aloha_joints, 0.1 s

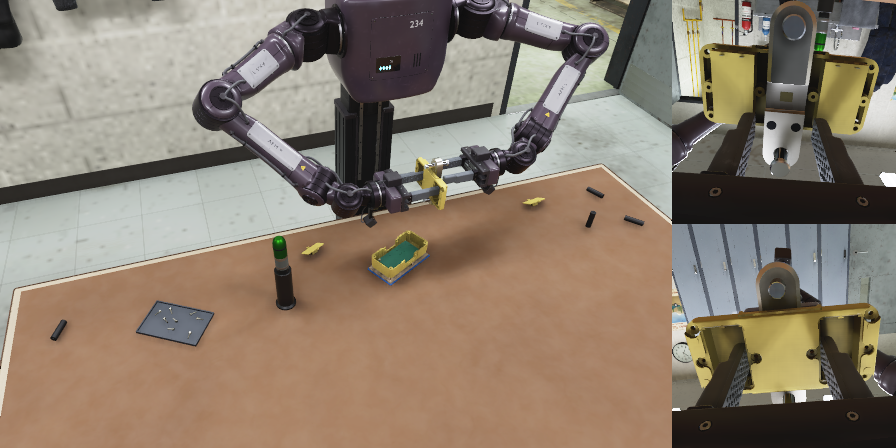R joints 71 59 -118 109 18 42 58, 386 -20 959, -2 100 0, -100 -2 1, 56. L joints 69 62 -113 113 14 40 58, 386 17 982, -1 -100 0, 100 -1 -1, 46. Torso joints 732. Base. Camera 1326 -548 1736, -72 23 -65, 31 95 -1
[1.211, 1.080, -1.965, 1.970, 0.236, 0.701, 1.011, 0.42, 1.238, 1.030, -2.067, 1.906, 0.316, 0.732, 1.017, 0.51, 0.732, 0.000, 0.000, 0.000]

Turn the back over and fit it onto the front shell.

[1.222, 1.139, -1.970, 1.971, 0.213, 0.754, 1.000, 0.42, 1.252, 1.072, -2.076, 1.909, 0.302, 0.769, 0.996, 0.42, 0.732, 0.000, 0.000, 0.000]
